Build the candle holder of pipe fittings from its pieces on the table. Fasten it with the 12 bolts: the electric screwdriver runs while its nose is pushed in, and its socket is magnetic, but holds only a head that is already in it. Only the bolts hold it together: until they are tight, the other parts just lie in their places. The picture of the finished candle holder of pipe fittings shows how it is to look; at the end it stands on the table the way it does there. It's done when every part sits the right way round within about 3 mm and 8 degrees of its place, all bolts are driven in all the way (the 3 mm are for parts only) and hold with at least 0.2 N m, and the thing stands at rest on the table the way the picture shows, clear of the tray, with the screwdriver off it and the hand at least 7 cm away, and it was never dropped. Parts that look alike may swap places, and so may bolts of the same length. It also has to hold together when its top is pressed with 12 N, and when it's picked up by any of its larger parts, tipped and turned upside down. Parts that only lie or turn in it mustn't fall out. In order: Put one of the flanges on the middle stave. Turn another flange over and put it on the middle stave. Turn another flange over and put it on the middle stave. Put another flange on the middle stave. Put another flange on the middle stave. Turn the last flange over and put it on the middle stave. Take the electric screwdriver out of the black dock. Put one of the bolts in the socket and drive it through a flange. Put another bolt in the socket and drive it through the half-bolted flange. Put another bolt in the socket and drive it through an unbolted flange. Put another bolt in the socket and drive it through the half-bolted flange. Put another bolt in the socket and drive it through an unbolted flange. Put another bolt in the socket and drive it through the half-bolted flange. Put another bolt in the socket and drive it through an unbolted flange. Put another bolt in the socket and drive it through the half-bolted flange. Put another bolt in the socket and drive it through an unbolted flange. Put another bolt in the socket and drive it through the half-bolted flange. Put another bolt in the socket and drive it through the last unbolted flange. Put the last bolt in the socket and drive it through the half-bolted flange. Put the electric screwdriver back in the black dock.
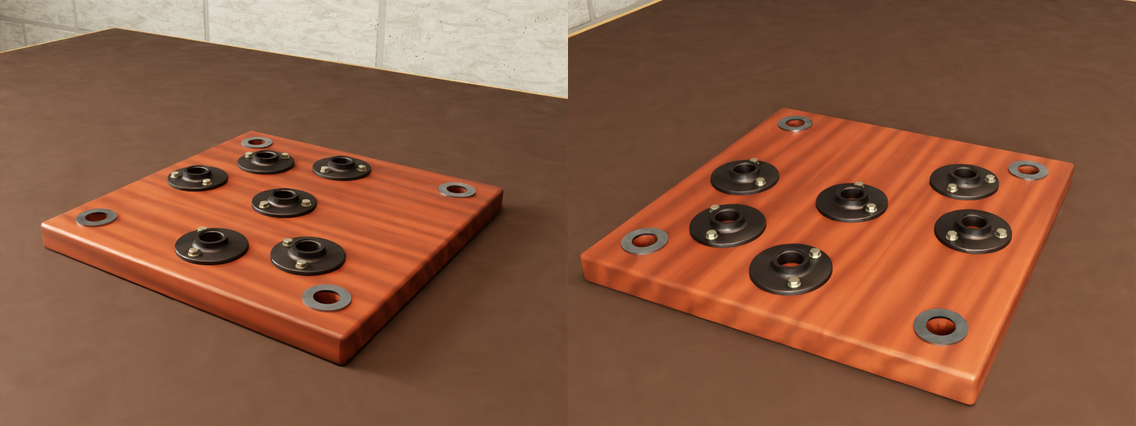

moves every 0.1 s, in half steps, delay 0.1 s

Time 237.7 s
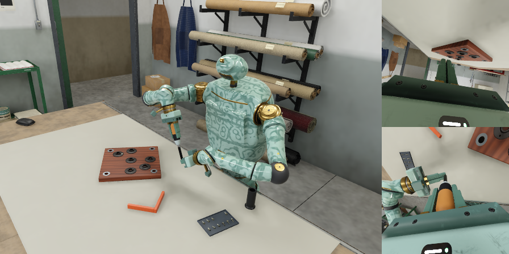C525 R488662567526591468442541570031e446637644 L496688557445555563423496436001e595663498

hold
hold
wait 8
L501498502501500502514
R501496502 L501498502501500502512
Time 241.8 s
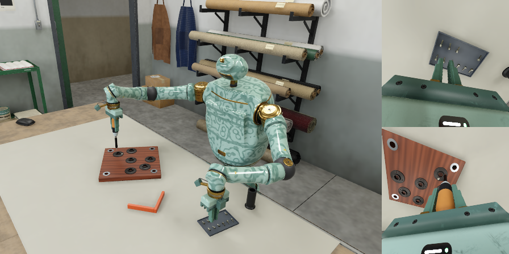C525 R400676612498600499436500577031e445638667 L530708475500600503583498556012e599657496

L502514499497506499500
L502508499
hold
hold
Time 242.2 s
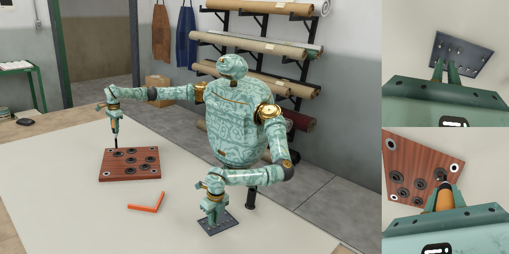C525 R401676613498600499436499577031e445638667 L530710475500600502584499554012e599658496

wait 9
R503498501
R503502501
R503504501
R502504503
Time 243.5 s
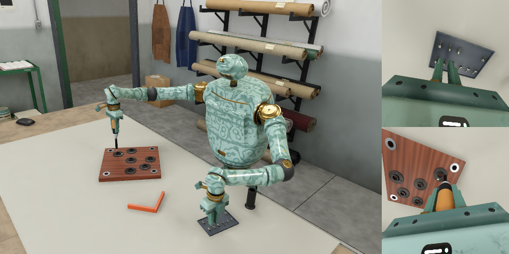C525 R401677612498600499436499577031e445639667 L530710474500600502584499554012e599658496

R502504503
R501506502 L501500502
R503506501
R502506499
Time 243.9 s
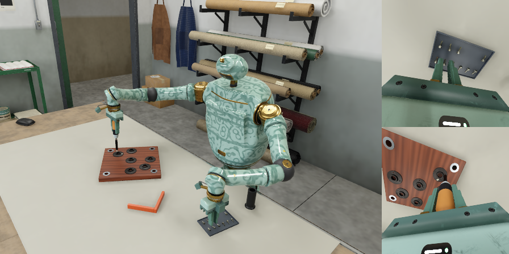C525 R401679613498600499436499577031e445640668 L530711475500600502584499554012e599658496

R502506499
R502506499
R501506502
R500506500
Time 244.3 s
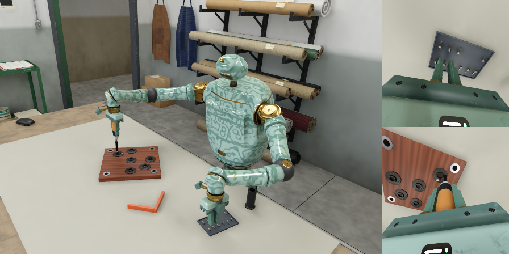C525 R401680613498600499436499577031e445640667 L530711475500600502584499554012e599658496

R498506501
R501498502
R503496501
hold
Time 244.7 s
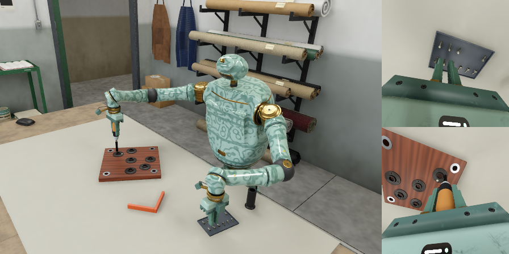C525 R401681613498600499436499577031e446641668 L530711475500600502584499554012e599658496

hold
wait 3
R500502500
R500506500
R503510501
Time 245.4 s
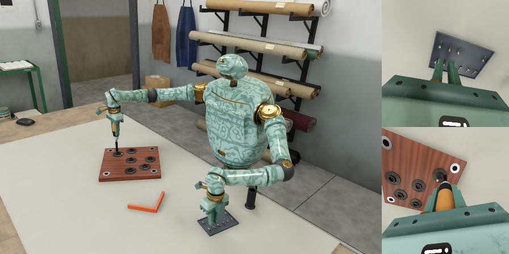C525 R401681613498600499436499577031e446641667 L530711475500600502584499554012e599658496

R503510501
R500508500
R500508500
hold
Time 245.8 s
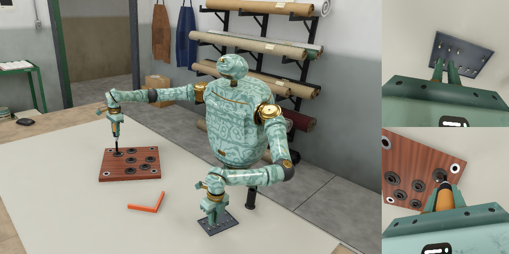C525 R401682613498600499436499577031e446641667 L531711475500600502584499554012e599658496

R503510501
hold
R500508500
hold
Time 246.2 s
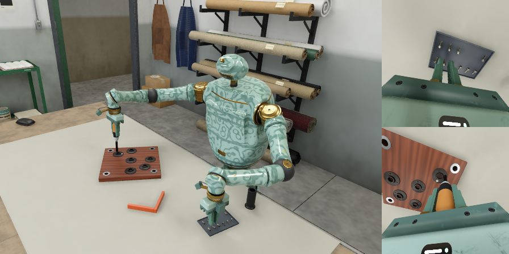C525 R401682613497600499436499577031e446642668 L531711475500600502584499554012e599658496

hold
Re500494507
hold
R501508502
